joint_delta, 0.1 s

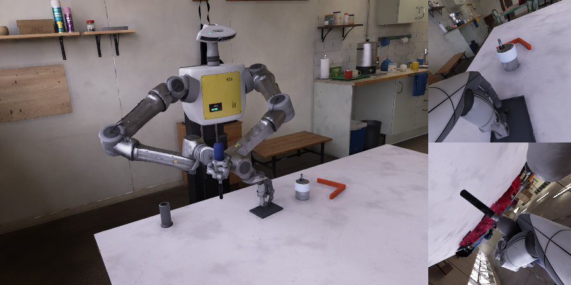R joints 28 65 -52 114 -31 -46 7, 684 -337 1009, 85 -53 -7, 52 85 -11, 0, tips 23 64 115, 22 42 72, 6 41 72, -10 35 69. L joints 81 -1 -100 68 89 -102 -154, 562 -58 779, 19 9 -98, 43 -90 0, 4, tips 17 -36 123, 19 -66 124, 7 -47 80, -11 -43 71. Torso joints 731. Base. Camera 1560 -777 1427, -86 42 -29, 46 88 -7

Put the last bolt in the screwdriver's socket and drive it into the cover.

R501502499502506499499500t501507495i500505490m499508490r499512488 L493496495488493505493501t500501500i500500500m500500500r500500501 B500500500
